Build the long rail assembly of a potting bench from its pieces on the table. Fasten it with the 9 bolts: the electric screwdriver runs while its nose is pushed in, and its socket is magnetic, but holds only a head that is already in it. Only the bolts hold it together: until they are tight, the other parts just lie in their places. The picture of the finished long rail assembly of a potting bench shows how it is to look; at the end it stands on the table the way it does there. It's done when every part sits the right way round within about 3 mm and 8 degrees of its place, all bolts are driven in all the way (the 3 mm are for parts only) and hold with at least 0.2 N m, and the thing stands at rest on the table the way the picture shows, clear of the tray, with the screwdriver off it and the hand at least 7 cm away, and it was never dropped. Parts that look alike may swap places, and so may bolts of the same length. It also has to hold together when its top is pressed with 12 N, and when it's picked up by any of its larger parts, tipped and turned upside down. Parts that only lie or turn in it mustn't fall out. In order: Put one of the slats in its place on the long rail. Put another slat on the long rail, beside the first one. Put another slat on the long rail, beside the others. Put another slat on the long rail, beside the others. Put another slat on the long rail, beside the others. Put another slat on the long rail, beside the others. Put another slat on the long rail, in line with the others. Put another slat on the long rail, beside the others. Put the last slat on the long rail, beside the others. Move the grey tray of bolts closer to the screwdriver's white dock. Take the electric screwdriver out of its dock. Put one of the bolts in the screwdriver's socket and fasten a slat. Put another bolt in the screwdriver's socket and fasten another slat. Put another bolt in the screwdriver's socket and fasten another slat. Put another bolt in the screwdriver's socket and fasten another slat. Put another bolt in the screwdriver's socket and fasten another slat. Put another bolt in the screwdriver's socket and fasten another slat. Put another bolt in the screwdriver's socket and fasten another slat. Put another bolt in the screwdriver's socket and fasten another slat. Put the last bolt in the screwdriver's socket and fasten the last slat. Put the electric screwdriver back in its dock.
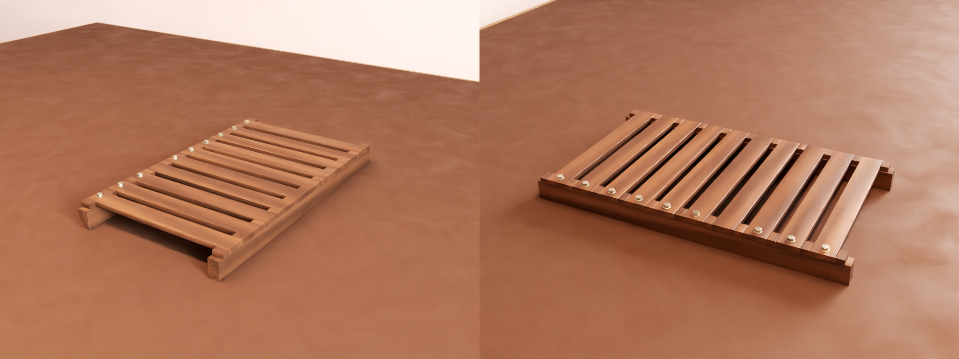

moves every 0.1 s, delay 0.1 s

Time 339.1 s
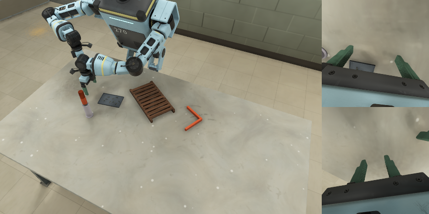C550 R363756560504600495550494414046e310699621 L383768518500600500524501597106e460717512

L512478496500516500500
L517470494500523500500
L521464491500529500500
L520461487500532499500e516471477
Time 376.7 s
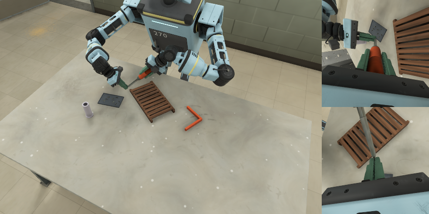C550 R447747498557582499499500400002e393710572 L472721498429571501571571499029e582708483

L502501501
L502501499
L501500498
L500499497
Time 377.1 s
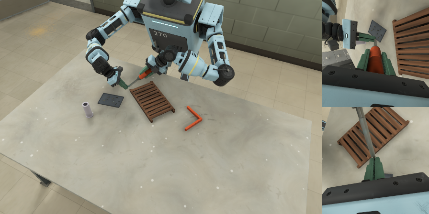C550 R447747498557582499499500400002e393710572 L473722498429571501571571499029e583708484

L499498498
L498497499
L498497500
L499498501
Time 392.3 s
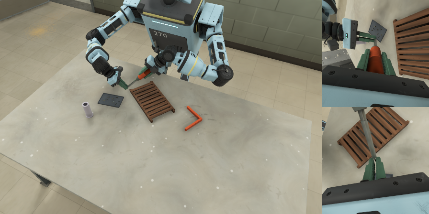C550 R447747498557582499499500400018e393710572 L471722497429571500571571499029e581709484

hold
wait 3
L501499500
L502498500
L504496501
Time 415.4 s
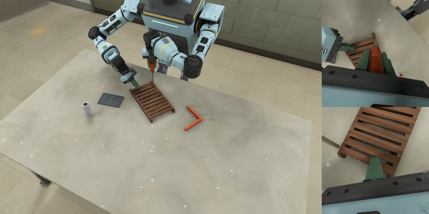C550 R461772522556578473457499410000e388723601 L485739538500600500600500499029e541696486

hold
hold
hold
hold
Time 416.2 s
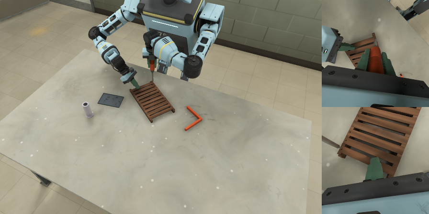C550 R461772522556578473457499410000e388723601 L485739538500600500600500499029e540695485

L497499501
hold
hold
L500499500
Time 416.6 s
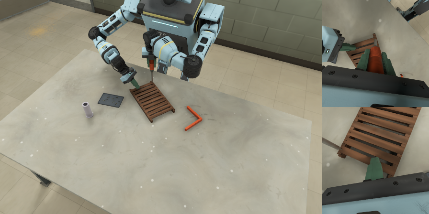C550 R461772522556578473457499410000e388723601 L484738538499600500600501499029e540695486

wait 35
L500499499
hold
L500499499
L500499499
hold
L500500499
L500502499
hold
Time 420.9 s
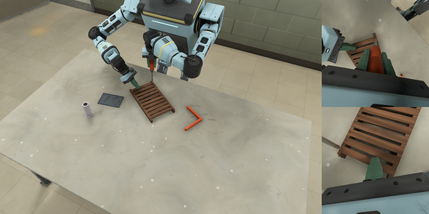C550 R461772522556578473457499410000e388723601 L484739537499600500600501499029e540695485

L500501500
L500501500
hold
hold
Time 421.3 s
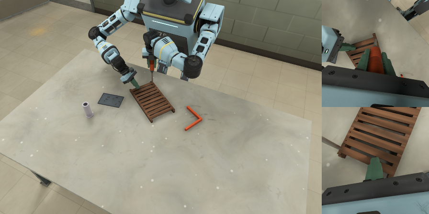C550 R461772522556578473457499410000e388723601 L484739538499600500600501499029e541696486

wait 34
L500501499
L500503499
L500503500
L500503500
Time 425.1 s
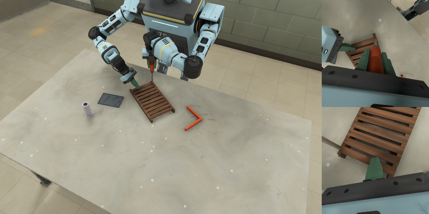C550 R461772522556578473457499410000e388723601 L484740537499600500600501499029e541696486

L500503500
L500504499
hold
hold
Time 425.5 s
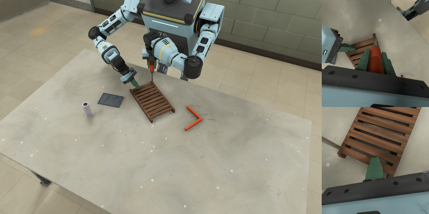C550 R461772522556578473457499410000e388723601 L484741538499600501600501499029e541697486

hold
L500503499
L500504500
hold
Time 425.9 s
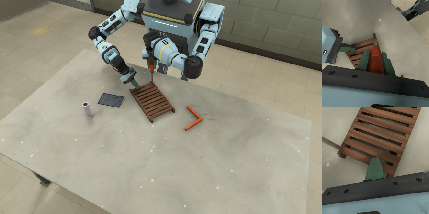C550 R461772522556578473457499410000e388723601 L484741537499600501600501499029e541697486

hold
hold
L500503499
hold
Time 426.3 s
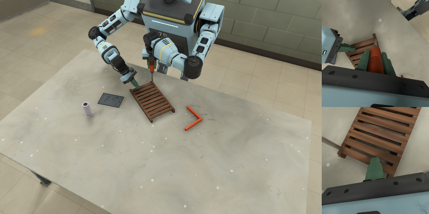C550 R461772522556578473457499410000e388723601 L484741538499600500600501499029e541697486

hold
L500504499
hold
hold
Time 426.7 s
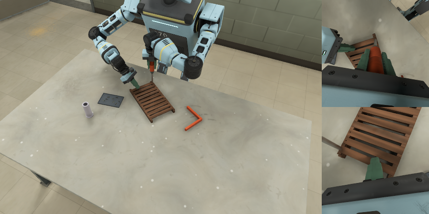C550 R461772522556578473457499410000e388723601 L484741537499600501600501499029e541697486

hold
hold
hold
L500504500
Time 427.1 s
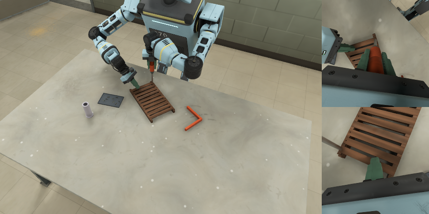C550 R461772522556578473457499410000e388723601 L484742537499600501600501499029e541697486

hold
hold
hold
hold
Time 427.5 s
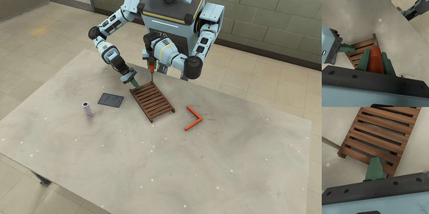C550 R461772522556578473457499410000e388723601 L484742538499600500600501499029e541697486

L500504499
hold
hold
hold
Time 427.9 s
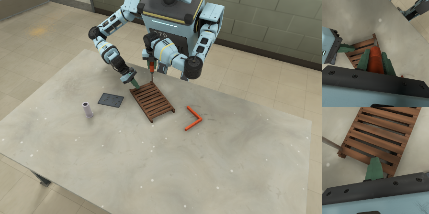C550 R461772522556578473457499410000e388723601 L484742538499600500600501499029e541697486

hold
L500504499
hold
hold
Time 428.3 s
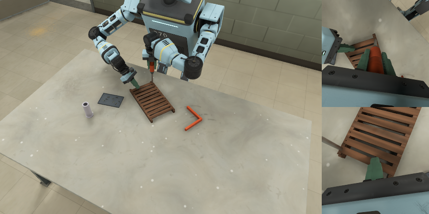C550 R461772522556578473457499410000e388723601 L484742537499600501600501499029e541697486

hold
L500504500
hold
hold
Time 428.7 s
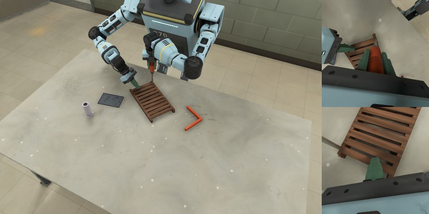C550 R461772522556578473457499410000e388723601 L484742538499600500600501499029e541697486

L500504499
hold
hold
hold
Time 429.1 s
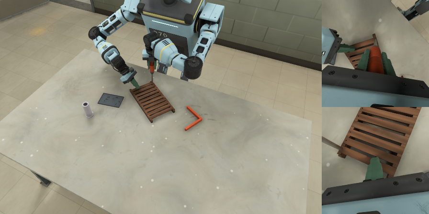C550 R461772522556578473457499410000e388723601 L484742538499600500600501499029e541697486

hold
hold
hold
hold
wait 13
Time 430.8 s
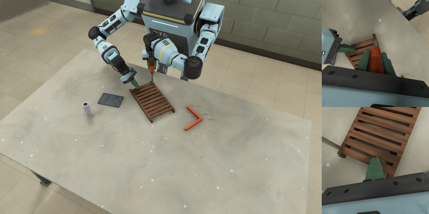C550 R461772522556578473457499410000e388723601 L484742538499600500600501499029e541697486

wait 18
L500502499
L500501499
L499498499
L499495499
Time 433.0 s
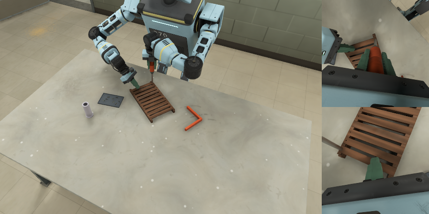C550 R461772522556578473457499410000e388723601 L484742538499600501600501499029e541697486

L499491499
R500504501501500501514 L499486500e497485498
R500502500501500501509 L500486500
R500499500 L500487500
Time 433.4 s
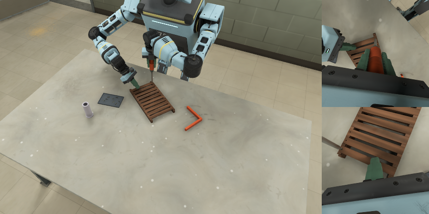C550 R461772522555579473457499410000e388723601 L484738537499600500600501499029e540694485

R497494498500498502500 L500489500
R492490495498494505500 L500492500
R484490490497489510500 L501494500
R477492484496484514500 L501495500
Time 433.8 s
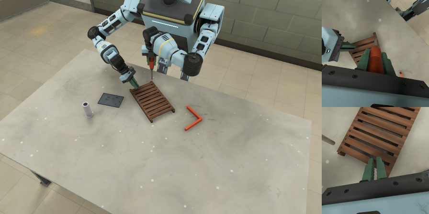C550 R457769520551583476466494406008e387720598 L484733537499600500600501499029e540691485

R470496479495478518500 L501495500e500492499
R465501477495474520500 L500496500e500488499
R462503476496472521500 L500496500e500488499
R463503476497471520500 L500496500e500488499
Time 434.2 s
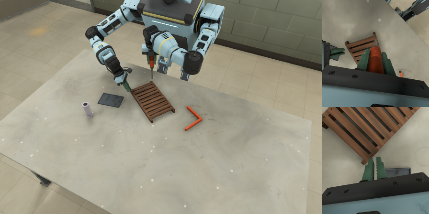C550 R443768510533593485506483402008e387714586 L484732537499600500600501499029e540686484

R463503476499470519500 L500496500
R462503476501470519500 L500496500
R465503478502472517500 L500496500
R469502480503475514500 L500496500
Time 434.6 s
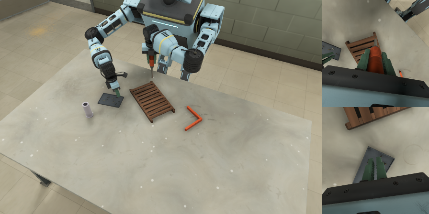C550 R427770500511599496551491414008e391708573 L484730537499600500600501499029e540684484

R477501485502481511500
R485500490501487508500 L500498500
R492500495501493504500
hold
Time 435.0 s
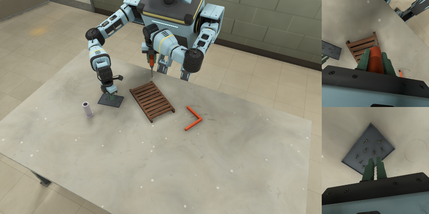C550 R419770495500600500569500427008e394706568 L484729537499600500600501499029e540684484

hold
hold
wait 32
R500502500
R500504500e500498499
